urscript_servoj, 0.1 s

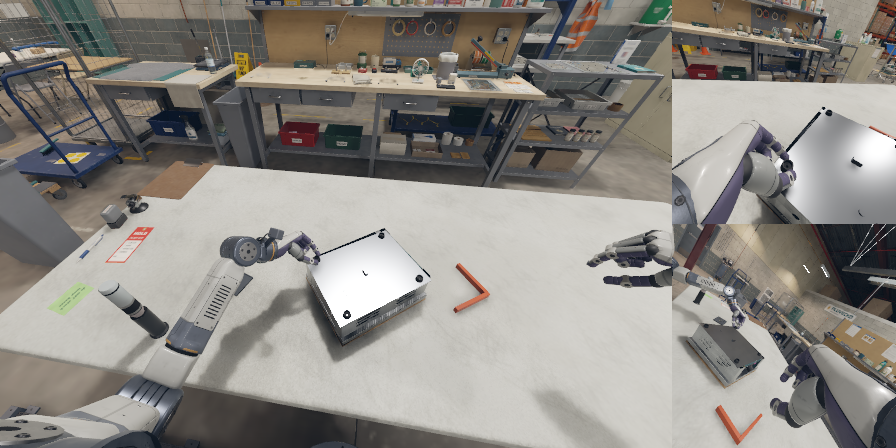R joints 2 68 14 84 129 -78 -71, 479 -453 1077, 25 44 -86, 43 75 50, 15, tips 15 26 124, 15 68 125, 7 43 74, -10 40 66, -21 39 60. L joints 12 22 -10 99 54 -59 25, 566 139 897, 0 -71 -71, -100 0 0, 6, tips 15 -32 124, 16 -62 125, 7 -44 67, -10 -42 59, -22 -41 54. Torso joints 751. Base. Camera 131 12 1467, 71 11 -70, 15 -99 0
servoj([0.0386, 1.1900, 0.2465, 1.4599, 2.2510, -1.3685, -1.2328]) # right
rq_move(215) # right
set_thumb([0.015, 0.026, 0.124]) # right
set_index([0.015, 0.068, 0.125]) # right
set_middle([0.007, 0.043, 0.074]) # right
set_ring([-0.010, 0.040, 0.066]) # right
set_little([-0.021, 0.039, 0.060]) # right
servoj([0.2150, 0.3846, -0.1667, 1.7358, 0.9351, -1.0322, 0.4332]) # left
rq_move(240) # left
set_thumb([0.015, -0.032, 0.124]) # left
set_index([0.016, -0.062, 0.125]) # left
set_middle([0.007, -0.044, 0.067]) # left
set_ring([-0.010, -0.042, 0.059]) # left
set_little([-0.022, -0.041, 0.054]) # left
set_torso([0.751])
set_base([0.000, 0.000, 0.0000])

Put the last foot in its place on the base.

rq_move(214) # right
set_middle([0.007, 0.044, 0.074]) # right
set_ring([-0.010, 0.040, 0.065]) # right
servoj([0.2095, 0.3821, -0.1689, 1.7233, 0.9381, -1.0183, 0.4199]) # left
rq_move(255) # left
set_thumb([0.015, -0.037, 0.123]) # left
set_index([0.015, -0.057, 0.124]) # left
set_middle([0.006, -0.044, 0.066]) # left
set_ring([-0.010, -0.041, 0.059]) # left
set_little([-0.021, -0.041, 0.054]) # left
